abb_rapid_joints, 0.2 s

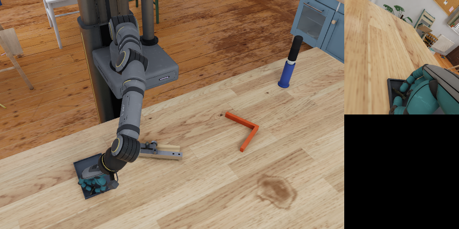R joints 12 81 -38 31 1 78 114, 543 -326 1, 12 -11 -99, -68 -74 0, 5, tips 15 27 90, 15 52 92, 6 37 62. Torso joints 463. Base. Camera 1116 -384 846, -62 36 -70, 49 87 1
MoveAbsJ [12.4,80.9,-38.5,30.8,0.6,77.7,113.7], vmax, fine, tool0;
g_MoveTo 5.0;
Set_thumb [14.7,26.6,90.2];
Set_index [14.9,51.9,91.5];
Set_middle [5.6,36.5,62.3];
Set_torso [463.3];
Set_base [0.0,0.0,0.0];

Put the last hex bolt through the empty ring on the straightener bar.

MoveAbsJ [12.5,81.1,-38.5,30.6,0.6,77.8,113.7], vmax, fine, tool0;
g_MoveTo 0.0;
Set_thumb [15.7,30.6,88.2];
Set_index [15.9,47.9,89.5];
Set_middle [5.6,36.5,59.3];
